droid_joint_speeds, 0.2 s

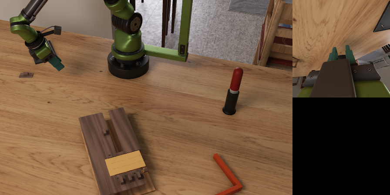R joints 25 26 -29 116 -17 80 -35, 164 -223 80, -34 29 -90, -72 -69 5, 28. Camera 1050 395 856, -70 -21 -68, -29 96 1

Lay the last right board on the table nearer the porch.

[0.50, 0.40, -0.09, -0.59, 0.44, -0.02, -0.05, 0.70]
